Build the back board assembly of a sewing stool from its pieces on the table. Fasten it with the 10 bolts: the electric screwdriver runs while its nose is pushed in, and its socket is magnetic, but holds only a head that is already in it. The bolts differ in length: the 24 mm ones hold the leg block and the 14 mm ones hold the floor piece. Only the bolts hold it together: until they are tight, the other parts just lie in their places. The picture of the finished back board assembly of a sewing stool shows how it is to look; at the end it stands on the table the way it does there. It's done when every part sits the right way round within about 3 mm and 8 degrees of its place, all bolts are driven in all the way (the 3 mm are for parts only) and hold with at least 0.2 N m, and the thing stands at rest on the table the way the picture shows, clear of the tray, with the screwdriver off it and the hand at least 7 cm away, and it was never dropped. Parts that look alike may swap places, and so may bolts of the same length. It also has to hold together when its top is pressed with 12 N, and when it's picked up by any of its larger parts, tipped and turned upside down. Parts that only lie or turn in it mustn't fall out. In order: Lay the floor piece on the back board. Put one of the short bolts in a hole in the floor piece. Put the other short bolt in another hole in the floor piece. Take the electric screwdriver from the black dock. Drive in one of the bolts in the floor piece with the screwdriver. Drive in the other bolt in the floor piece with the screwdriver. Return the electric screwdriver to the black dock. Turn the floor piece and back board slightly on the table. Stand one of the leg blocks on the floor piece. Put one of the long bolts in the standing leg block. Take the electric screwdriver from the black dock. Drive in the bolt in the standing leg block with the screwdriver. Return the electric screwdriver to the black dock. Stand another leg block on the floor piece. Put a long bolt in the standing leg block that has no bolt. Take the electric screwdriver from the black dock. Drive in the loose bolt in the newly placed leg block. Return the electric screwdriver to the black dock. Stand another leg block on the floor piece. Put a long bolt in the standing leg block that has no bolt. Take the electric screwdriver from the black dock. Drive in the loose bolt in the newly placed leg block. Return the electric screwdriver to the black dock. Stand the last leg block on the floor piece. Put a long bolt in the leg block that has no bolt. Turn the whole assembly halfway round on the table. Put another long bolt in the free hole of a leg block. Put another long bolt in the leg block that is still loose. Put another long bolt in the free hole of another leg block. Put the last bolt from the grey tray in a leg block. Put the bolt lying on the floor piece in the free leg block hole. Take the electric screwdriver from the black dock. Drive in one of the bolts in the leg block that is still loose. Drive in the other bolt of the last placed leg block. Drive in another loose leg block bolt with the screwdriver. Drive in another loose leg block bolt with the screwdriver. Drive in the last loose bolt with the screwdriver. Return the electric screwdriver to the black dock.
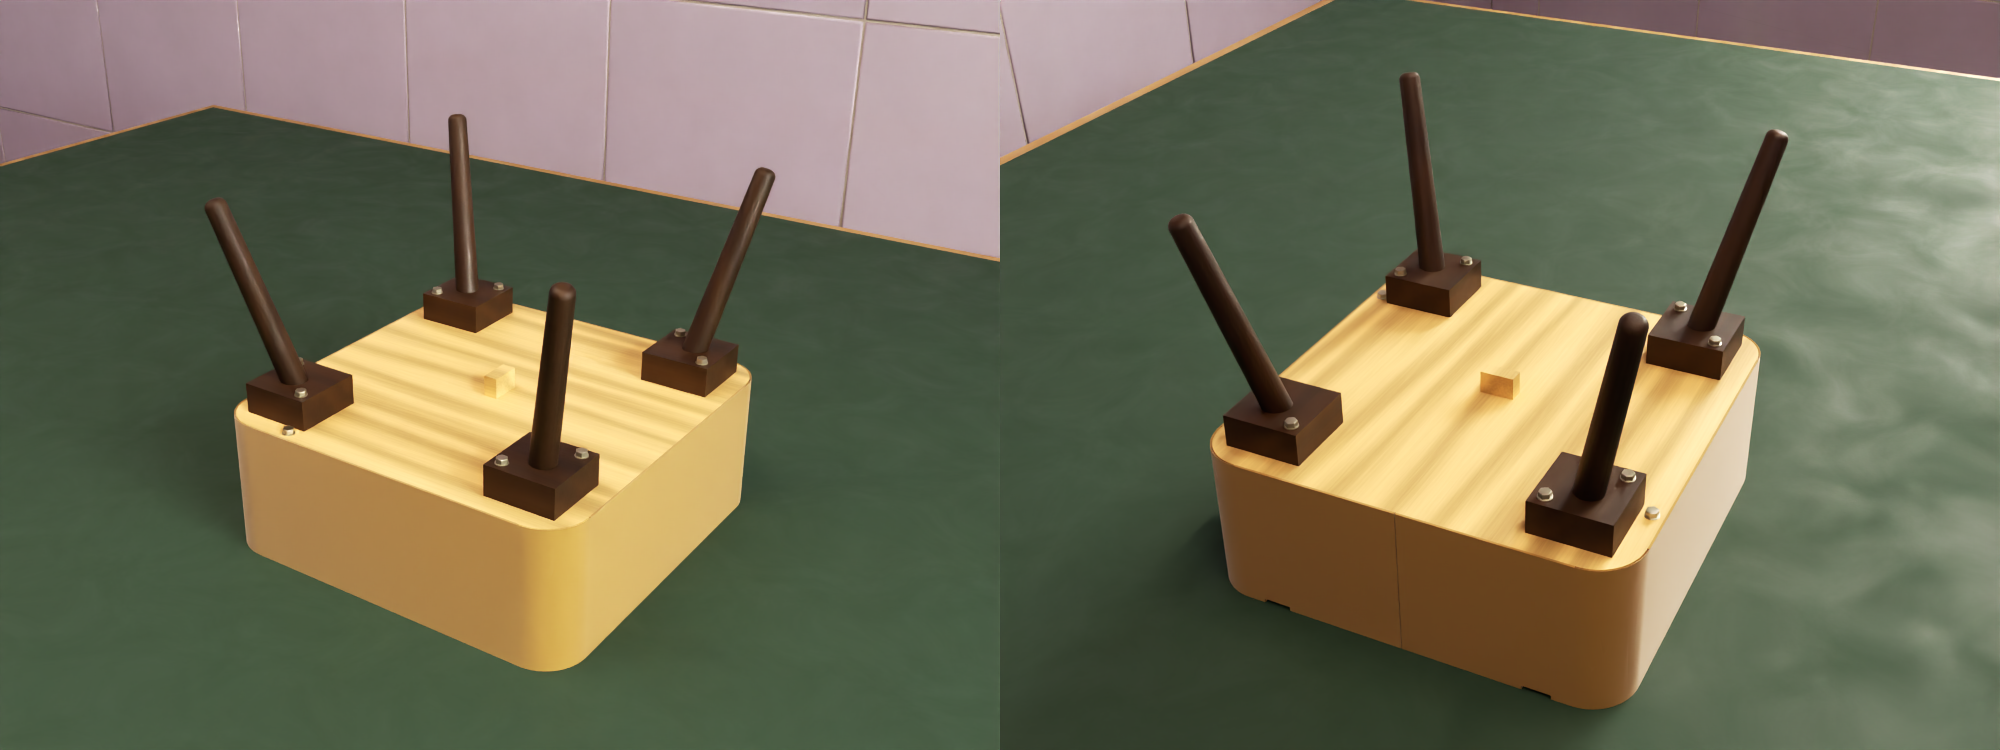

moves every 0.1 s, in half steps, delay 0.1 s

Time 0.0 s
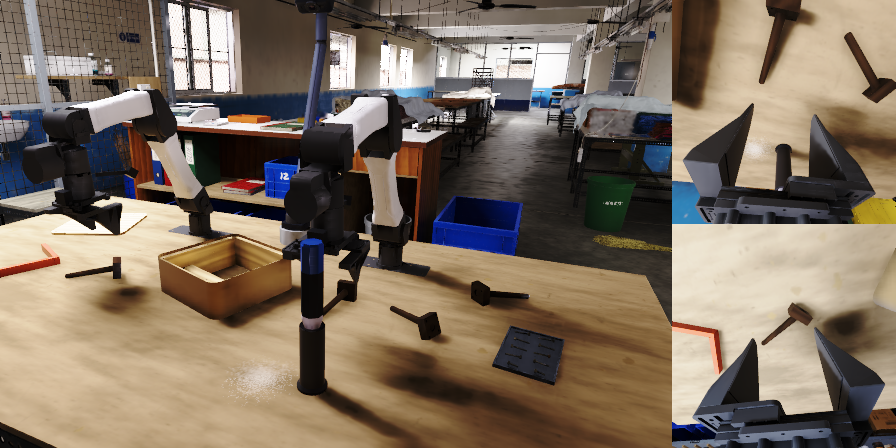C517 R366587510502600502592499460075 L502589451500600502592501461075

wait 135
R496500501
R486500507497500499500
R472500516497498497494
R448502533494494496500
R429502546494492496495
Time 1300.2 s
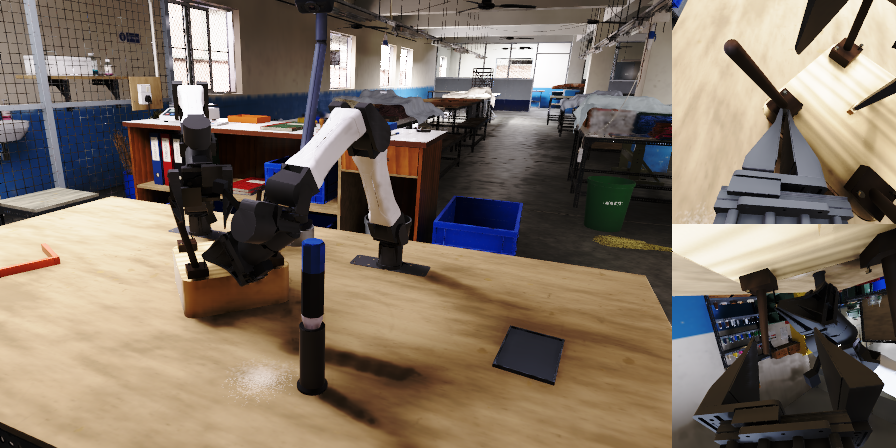C517 R437569474529538412595500531074 L437582463424560526544518588005

L511510502
L509508507
L506508511501500496500
L504510511
L501510510
L498514507
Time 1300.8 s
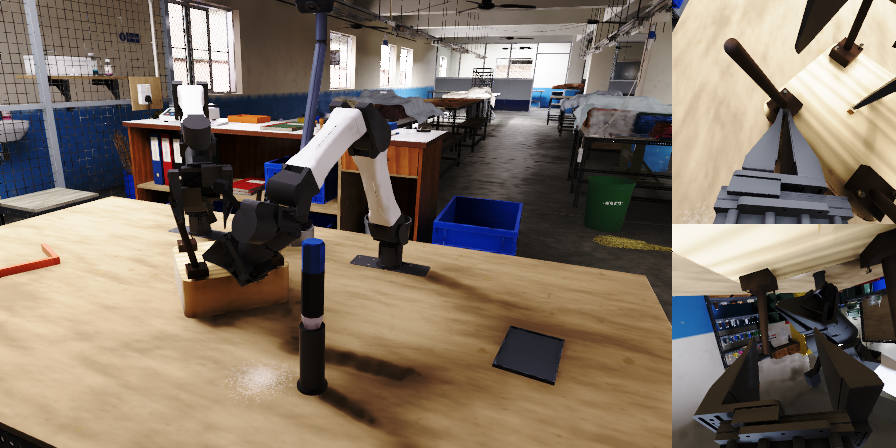C517 R437569474529538412595500531074 L437582464424559526545519588005

L494516502500500494500
L496516499
L497516499502498495500
L500512494
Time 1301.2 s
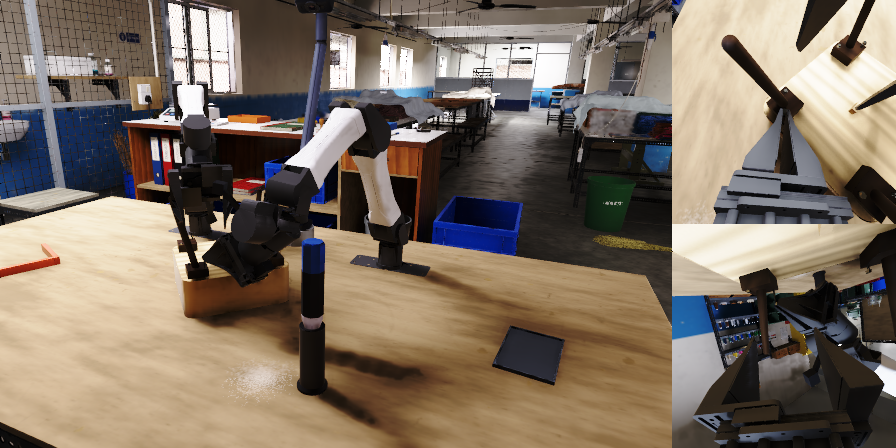C517 R437569474529538412595500531074 L437583464425561525544518588005

L502510489
L506506494
L508500499502500499500
L510498503
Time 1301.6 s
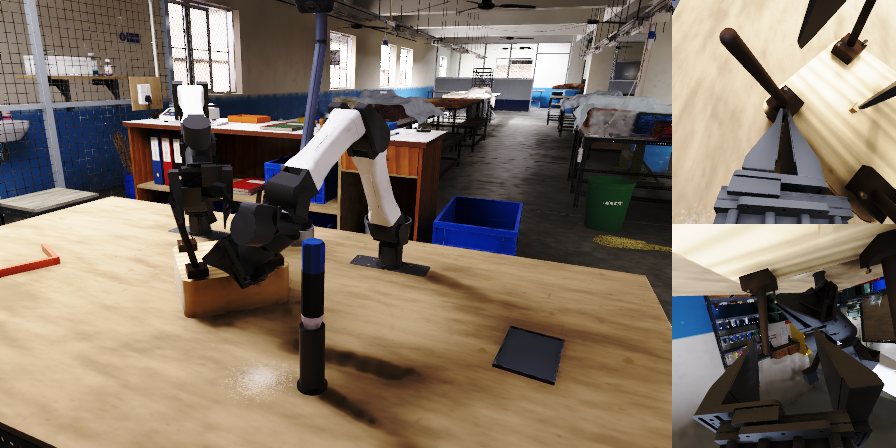C517 R437569474529538412595500531074 L437584463425561526544517588005

L510496505501500502500
L505496509
L502494512502502499500
L499496509502502499500
L498498501500500500500
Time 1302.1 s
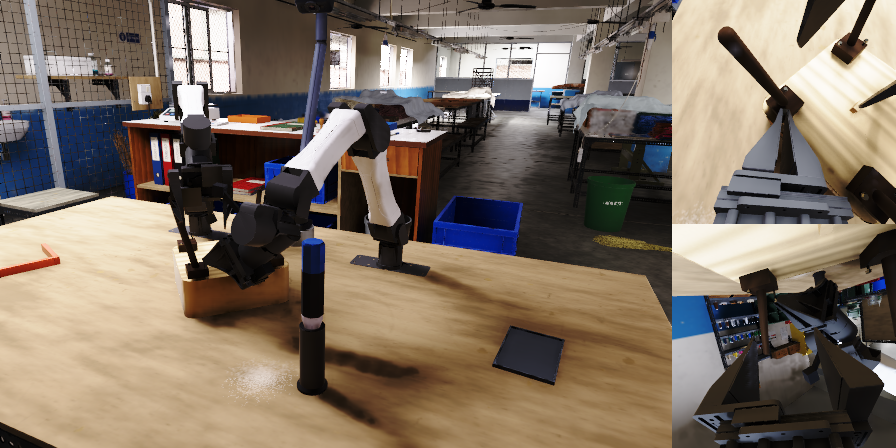C517 R437569474529538412595500531074 L437584464425561526544518588005

L497498499
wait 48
L500504500501500497500
L500514500
L499520503503500497500
L501522502503502497500
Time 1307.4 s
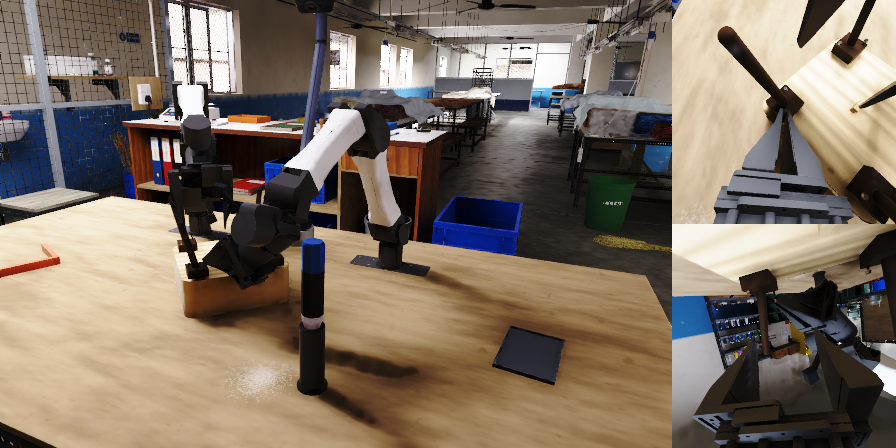C517 R437569474529538412595500531074 L437584464425561526544518588005

L501522504504502499500
hold
L499512504
L499510504504502501514
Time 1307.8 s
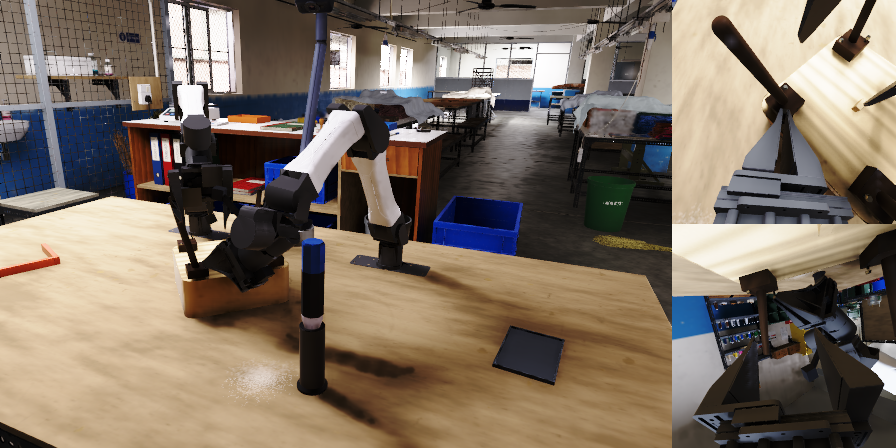C517 R437569474529538412595500531074 L437585464425561526545517588005

L499510504504502501505
hold
hold
L499506503
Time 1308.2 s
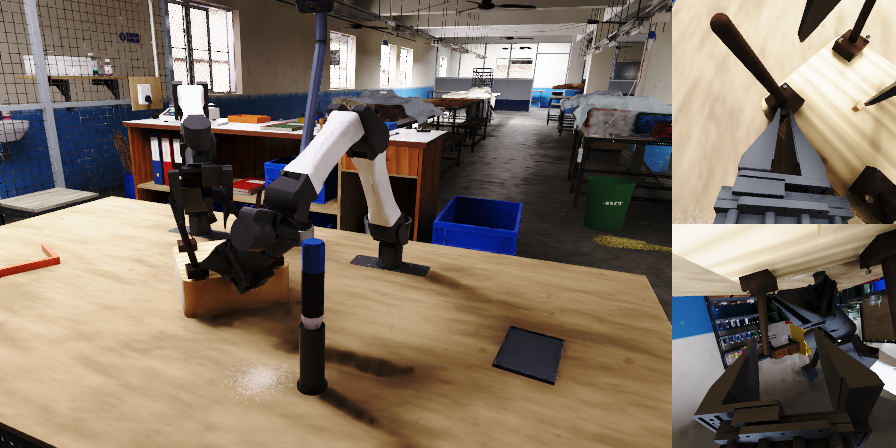C517 R437569474529538412595500531074 L437586464425561527545517588010

hold
hold
hold
hold
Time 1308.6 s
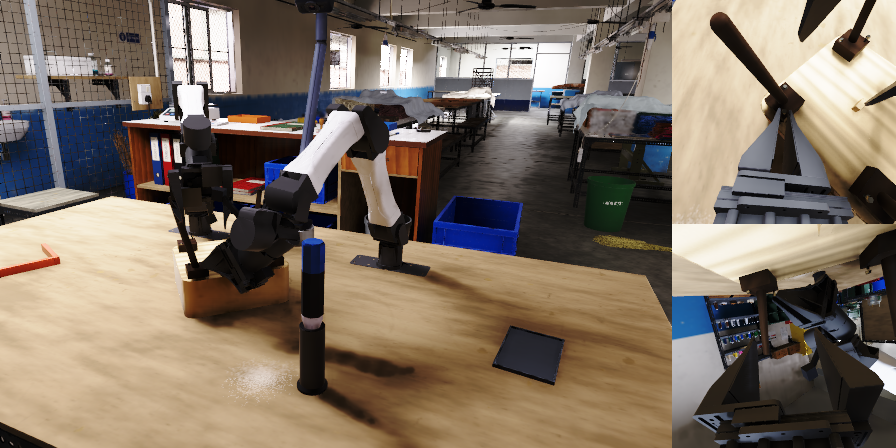C517 R437569474529538412595500531074 L437586464425561527545517588010

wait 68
L499504503
L502494499501500502500
L504482494499500503500
L508474493
L514468491497500503504
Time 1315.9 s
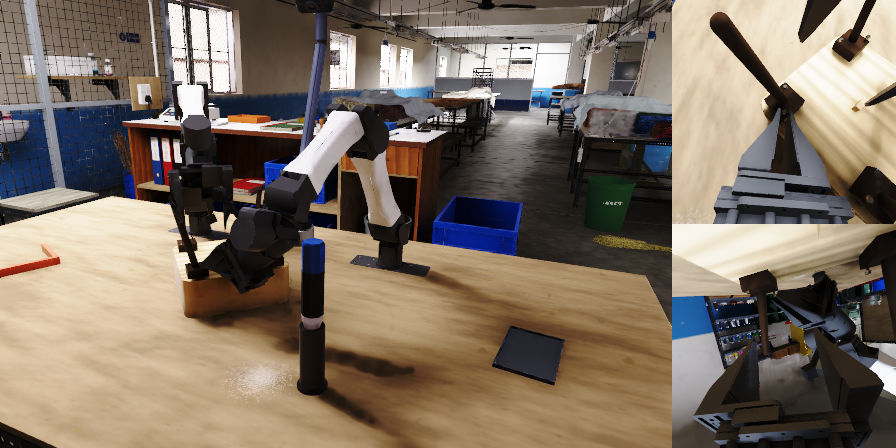C517 R437569474529538412595500531074 L437586463425561526545517588010

L520460484493500505500
L523452481489500504515
L522444479480502505500
L523444481472504504521
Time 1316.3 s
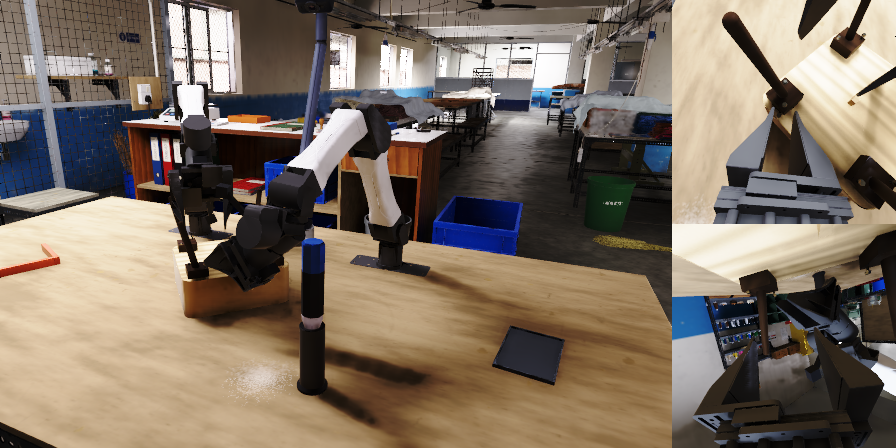C517 R437569474529538412595500531074 L441583461426562526545517588029

L523450481465508504500
L522456479458508502510
L522460477456508501500
L524460477456508501500
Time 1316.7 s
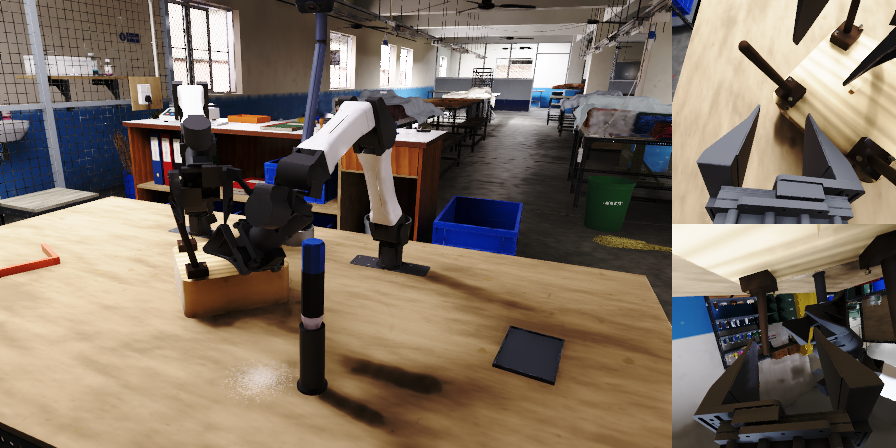C517 R437569474529538412595500531074 L444576459426564518548533581060

L522464477460508501500
L518470479465506502500
L514474480468504501500
L514474480468504501505
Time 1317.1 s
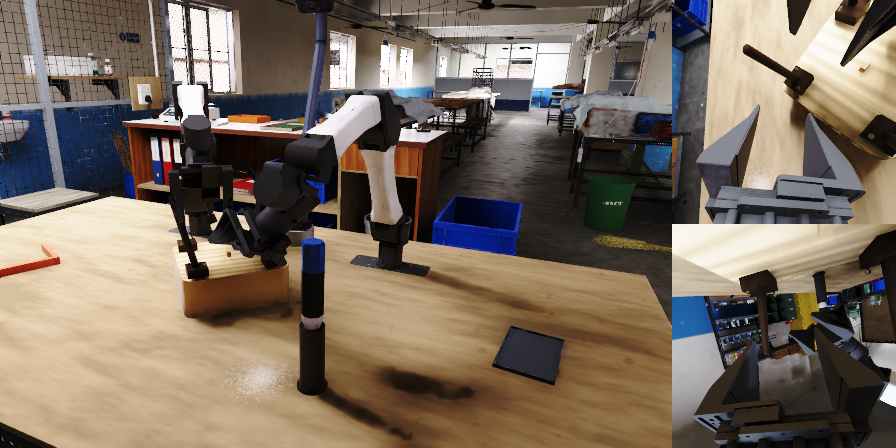C517 R437569474529538412595500531074 L448573456426567507552550569060

L520482478466506499500
L525490476461508497500
L530494472456508494500
L533494473455508493505
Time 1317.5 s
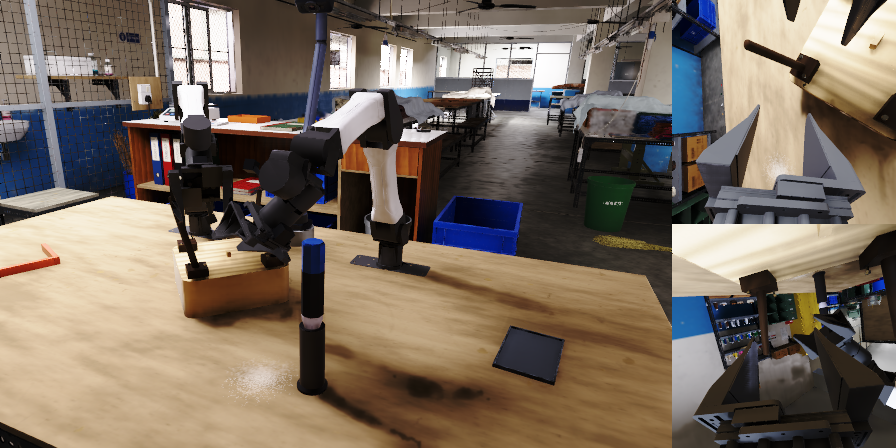C517 R437569474529538412595500531074 L451571452427569497556561556060

L533496473456508490505
L532500472456508490497
L536500470456508490500
L538496470456506488500
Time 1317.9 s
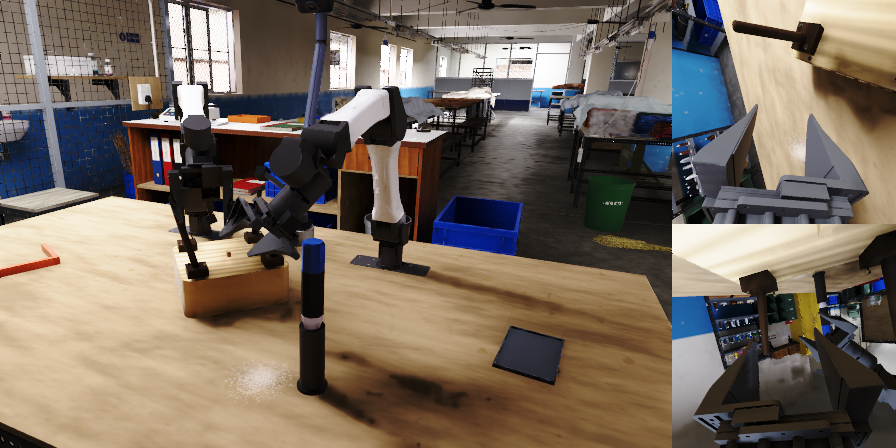C517 R437569474529538412595500531074 L457571447431570481563571532062

L539492467455506486500
L539490467455506486500
L541488466457506486500
L543488466458506483500
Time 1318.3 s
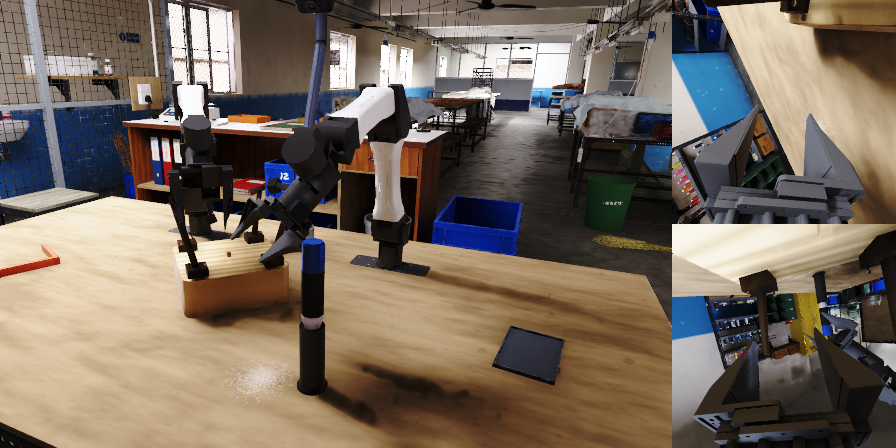C517 R437569474529538412595500531074 L463571441435568465570571510062

L543488466457506481500
L543486466457504481500
L546484467457504481500
L547480466458502479500
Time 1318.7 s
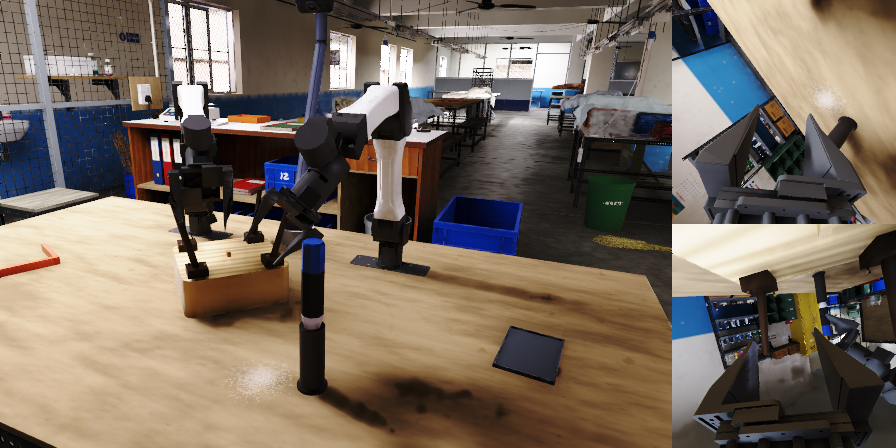C517 R437569474529538412595500531074 L470569435441564451577563490062

L549480466460502476500
L549478466460502476500
L550482467462500477500
L551486469464500477500
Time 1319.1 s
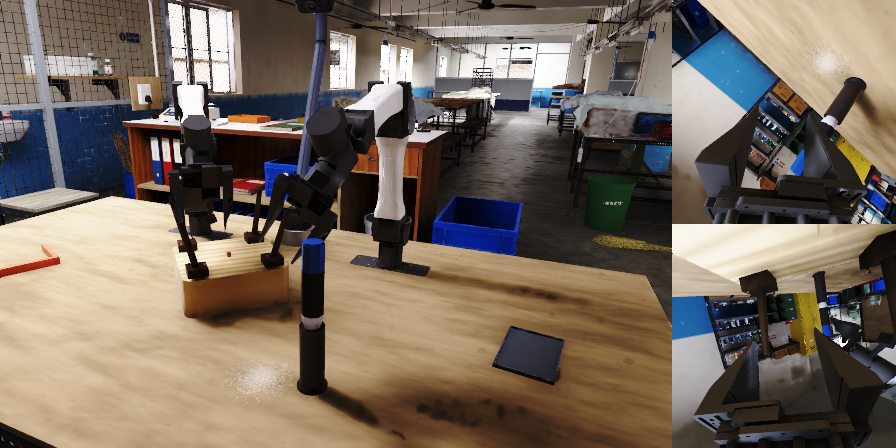C517 R437569474529538412595500531074 L477566430448559439584548476062

L553492471466500476500
L556498472465498472500
L558502473465496472500
L559504475467496472500
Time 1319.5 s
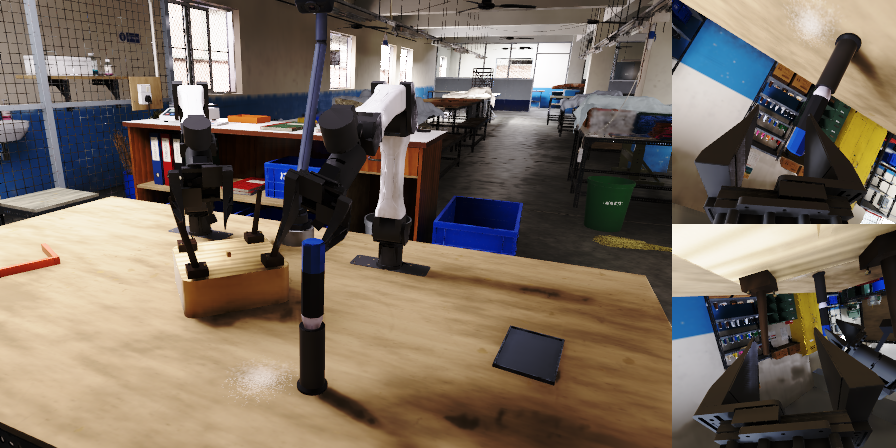C517 R437569474529538412595500531074 L486566424457552427590528467062

L555510474471496472500
L547516471476496475500
L528508467481496481500
L514498461485496488500
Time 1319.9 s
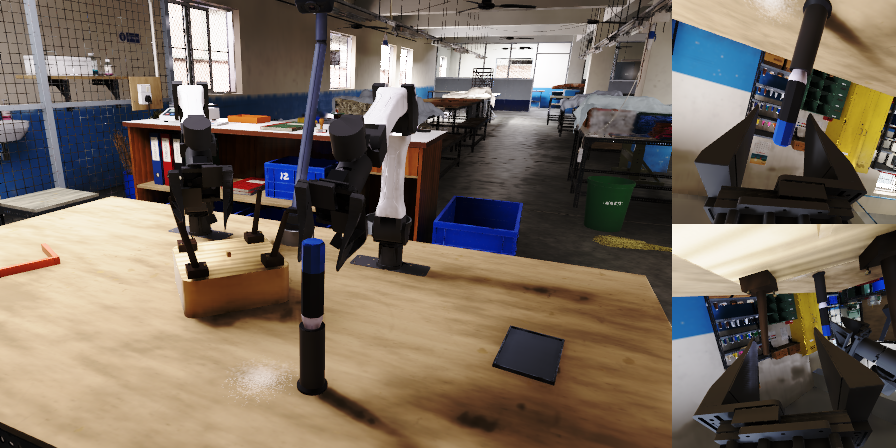C517 R437569474529538412595500531074 L495568419466545417594506465062

L504502463
L502508470
L501502478
hold
